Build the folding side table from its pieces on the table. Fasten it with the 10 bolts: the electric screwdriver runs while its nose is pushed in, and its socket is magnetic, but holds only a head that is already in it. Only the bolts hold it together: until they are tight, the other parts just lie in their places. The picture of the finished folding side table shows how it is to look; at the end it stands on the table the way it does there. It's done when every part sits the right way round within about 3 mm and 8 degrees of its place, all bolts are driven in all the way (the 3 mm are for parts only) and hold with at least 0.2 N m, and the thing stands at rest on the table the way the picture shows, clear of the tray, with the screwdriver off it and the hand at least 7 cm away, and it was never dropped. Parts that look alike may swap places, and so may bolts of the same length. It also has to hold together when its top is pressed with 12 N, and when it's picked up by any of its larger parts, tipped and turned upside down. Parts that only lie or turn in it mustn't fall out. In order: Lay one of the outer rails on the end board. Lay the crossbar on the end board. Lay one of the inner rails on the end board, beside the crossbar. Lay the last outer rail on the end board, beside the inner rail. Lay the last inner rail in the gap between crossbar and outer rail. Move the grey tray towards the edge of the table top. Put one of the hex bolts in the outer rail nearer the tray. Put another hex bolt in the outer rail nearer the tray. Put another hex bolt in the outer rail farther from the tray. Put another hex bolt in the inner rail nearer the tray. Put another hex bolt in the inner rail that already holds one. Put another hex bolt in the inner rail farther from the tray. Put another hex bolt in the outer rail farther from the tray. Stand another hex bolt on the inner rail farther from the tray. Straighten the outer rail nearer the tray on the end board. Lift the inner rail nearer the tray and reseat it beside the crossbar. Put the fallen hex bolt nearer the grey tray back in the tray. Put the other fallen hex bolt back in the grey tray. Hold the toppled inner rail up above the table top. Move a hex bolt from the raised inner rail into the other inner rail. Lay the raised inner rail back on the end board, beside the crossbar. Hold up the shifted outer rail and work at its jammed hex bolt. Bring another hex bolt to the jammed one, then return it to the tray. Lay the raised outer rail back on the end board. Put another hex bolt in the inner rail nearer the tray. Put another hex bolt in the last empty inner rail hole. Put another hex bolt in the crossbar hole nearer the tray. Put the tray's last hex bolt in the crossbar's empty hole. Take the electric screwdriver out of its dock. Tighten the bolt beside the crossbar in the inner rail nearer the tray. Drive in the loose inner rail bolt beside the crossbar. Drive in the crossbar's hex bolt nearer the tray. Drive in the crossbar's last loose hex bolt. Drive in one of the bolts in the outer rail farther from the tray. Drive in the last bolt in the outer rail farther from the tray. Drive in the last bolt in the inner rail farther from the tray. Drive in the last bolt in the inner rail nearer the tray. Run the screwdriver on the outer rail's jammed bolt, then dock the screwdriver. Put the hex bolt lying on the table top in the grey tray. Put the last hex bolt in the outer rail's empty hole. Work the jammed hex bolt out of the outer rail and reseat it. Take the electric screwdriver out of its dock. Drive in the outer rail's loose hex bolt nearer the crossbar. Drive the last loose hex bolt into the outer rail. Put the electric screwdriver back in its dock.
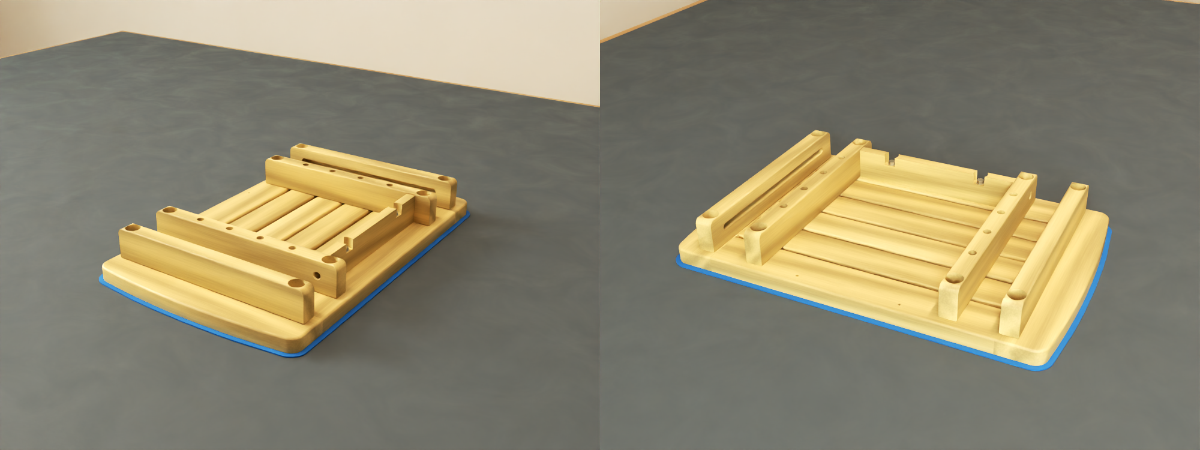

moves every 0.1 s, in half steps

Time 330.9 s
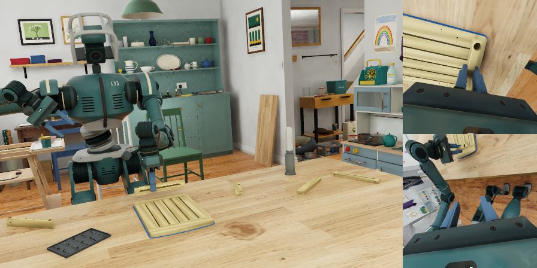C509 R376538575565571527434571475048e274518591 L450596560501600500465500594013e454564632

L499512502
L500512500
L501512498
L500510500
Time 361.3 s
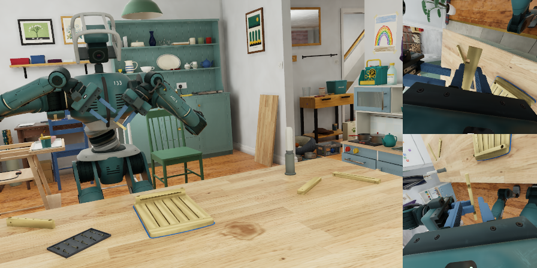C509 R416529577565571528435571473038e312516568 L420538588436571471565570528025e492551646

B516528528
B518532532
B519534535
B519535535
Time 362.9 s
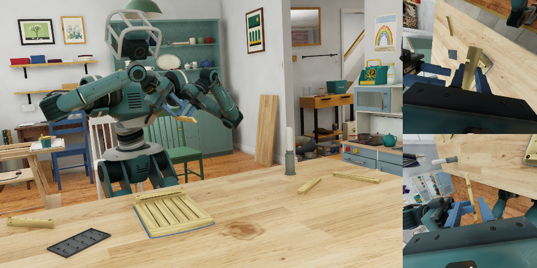C509 R477529587556571543443571459038e376516555 L478538599444571457557571543025e533551671

hold
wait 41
R505508504
R516526515502502501500
R526540525
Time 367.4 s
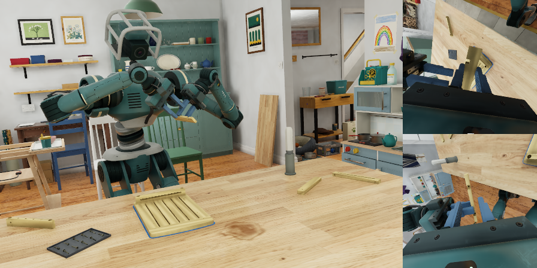C509 R479532589556571542442571459038e377517555 L478538599444571457557571543025e534551671

R529542525502502501500
R524534521502502501500
R513518510
R503504502
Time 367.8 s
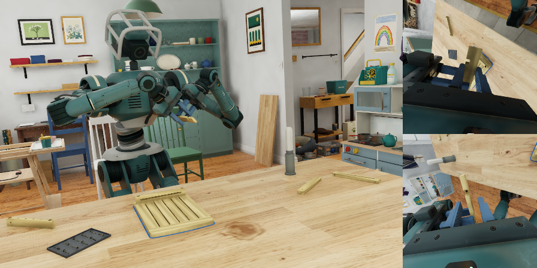C509 R483539593556571543441571461038e381520555 L478538599444571457557571543025e534551671

hold
R500500500500500500462
R500500500
hold
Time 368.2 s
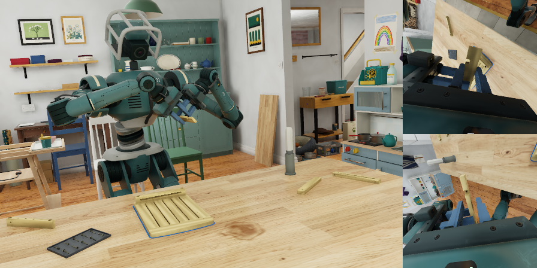C509 R483539593556571543441571461029e381520555 L478538599444571457557571543025e534551671

hold
hold
hold
hold
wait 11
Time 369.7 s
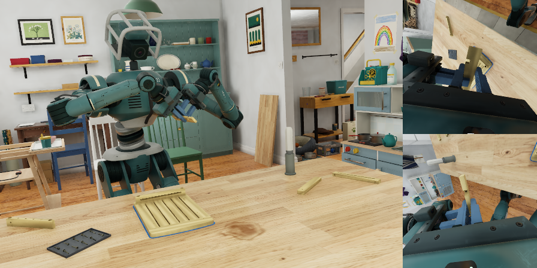C509 R483539593556571543441570461007e381520555 L478538599444571457557571543025e534551671

L500500500500500500522
hold
hold
hold
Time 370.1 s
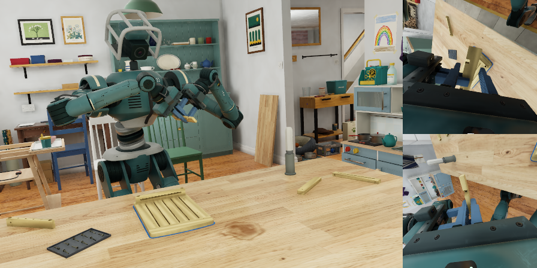C509 R483539593556571543441571461007e381520555 L478538599444571457557570543047e534551671

hold
hold
L505494504
L513484510
L527470521
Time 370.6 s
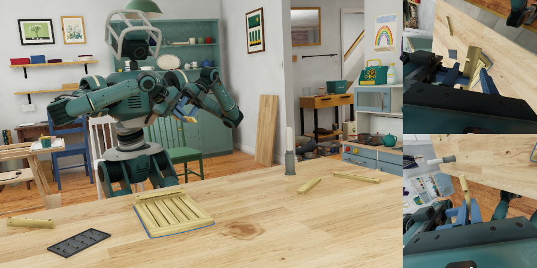C509 R483539593556571543441571461007e381520555 L480536600444571457557571543047e534550671

L543460533
R500506493498502503500 L557466544
R500516480497502508500 L564488551
R502530461495504514500 L569508555
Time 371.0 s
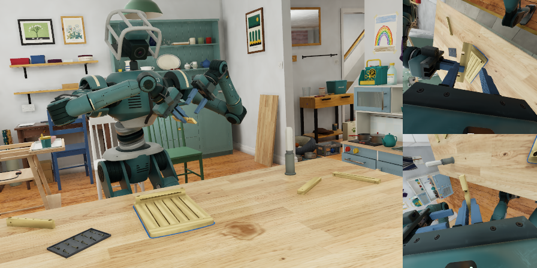C509 R483540591555573541439569460007e382520555 L491530609444571457556571543047e539547679

R502546441490506523500 L568520556
R503556430487508528500 L563526556
R502560424485508529500 L557528554
R502562421485508529500 L546526545e497512563
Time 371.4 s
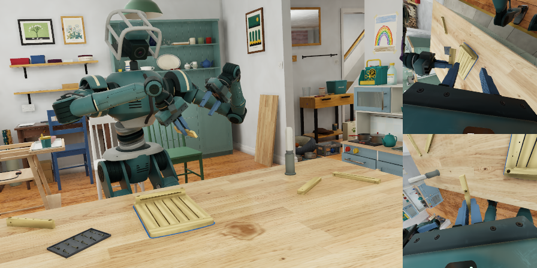C509 R484551577542585532426553459007e387519555 L505535621444571457556571543047e542549697

R501564416484510528500 L533520533
R502566418483510529500 L519512517
R502568424481510528500 L510506507
R503570427481510528500
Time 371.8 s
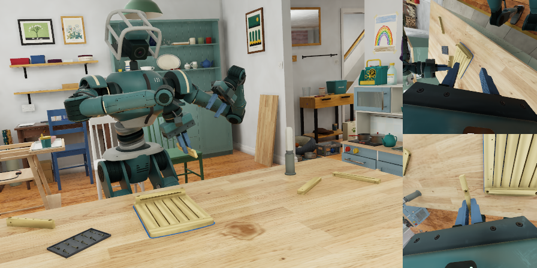C509 R485566560524595519414530459007e396518556 L509538625444571457557571543047e541550704

R500572427482512527500
R500572430481510525500
R502576434482510524500
R501576443485508519500
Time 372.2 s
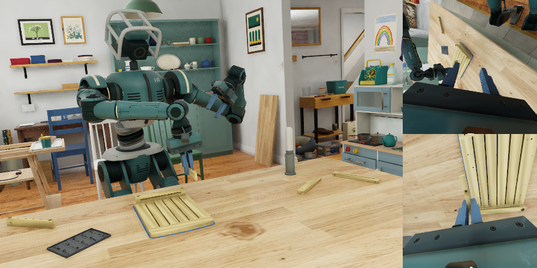C509 R485582545506600505407508464007e409521560 L509538626444571457557570543047e541550704

R497574455489506512500
R497564470492502507500
R501548486
R502530494
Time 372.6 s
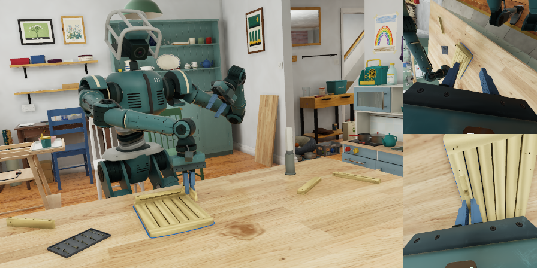C509 R485594538499600500406499466007e416526564 L509538625444571457557570543047e541550704

hold
hold
hold
hold
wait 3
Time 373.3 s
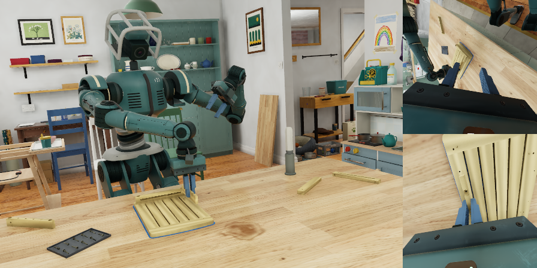C509 R485597537500600500406500466007e416527564 L509538626444571457557570543047e541550704

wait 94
R499500502498502499500
R500504503
R500508500498500499500
R502512501
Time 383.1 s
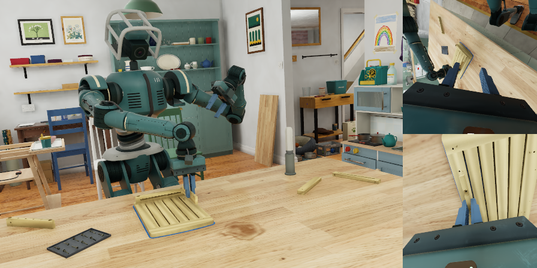C509 R485597538500600499406500467007e415527564 L509538626444571457557570543047e541550704

R500512500
R500510500
R500510500
R500512500
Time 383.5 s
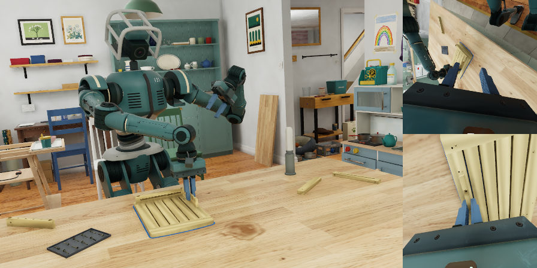C509 R485600538501600499406500466007e416528564 L509538626444571457557570543047e541550704

R500512500
R500512500
R502510501
R500508500
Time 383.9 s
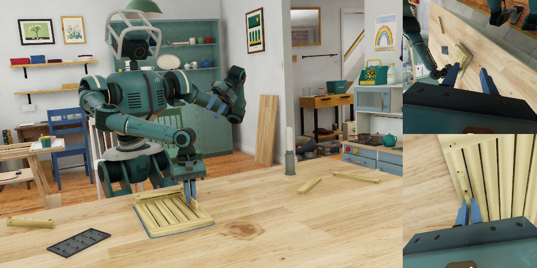C509 R485602538501600499406500466007e416530565 L509538626444571457557570543047e541550704

R500506500
R500504500
R500504500
R500504500
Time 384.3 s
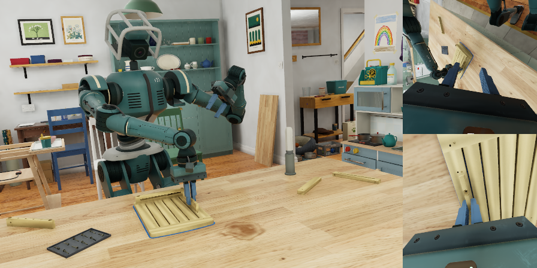C509 R485603537501600499406500466007e417530565 L509538626444571457557570543047e541550704

R502504501
hold
R499502502
R498502499
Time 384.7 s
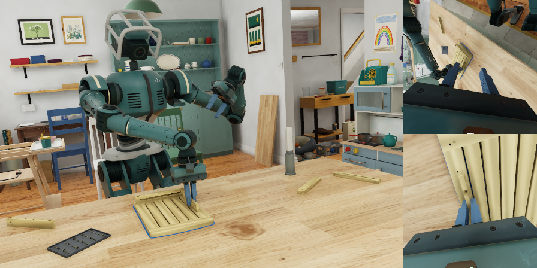C509 R485604538501600499406500466007e417531565 L510538626444571457557570543047e541550704

hold
R501504498
R500506500
R500508500
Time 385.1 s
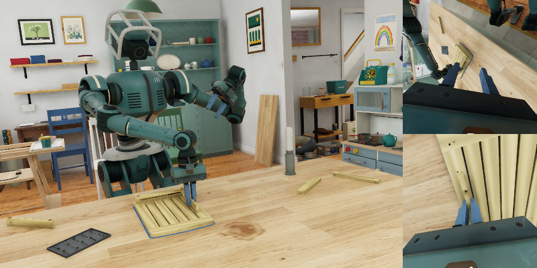C509 R485604538500600499406500466007e417531566 L509538626444571457557570543047e541550704

hold
R500508500
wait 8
R500508500498500499514
R500508500498500499511
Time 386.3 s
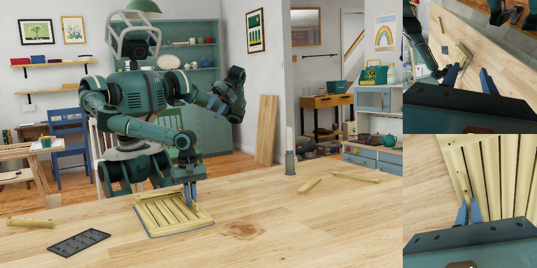C509 R485605538500600500406500466012e417531566 L509538626444571457557570543047e541550704

hold
R500500500
hold
hold
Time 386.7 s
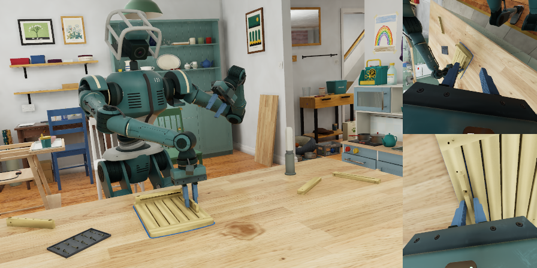C509 R485605538501600499406500466018e417531566 L509538626444571457557570543047e541550704

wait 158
R500492500 L500500500498504499491
R498476499 L500500500494510495500
R496454502501500498500 L499500502488516489500
R491434508504500495500 L500500503482524481500e508488503
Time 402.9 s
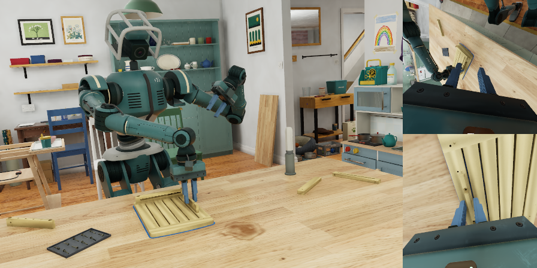C509 R485600538501600499406501466018e415529564 L509538626444571458562570536038e541551703

R482420517506500492500 L502500501478532476500e511480508
R470418530510500487500 L502502501477538475500
R460422540513500482500 L502502501477538475500
R453424545517500481500 L500502500477538475500e507488500
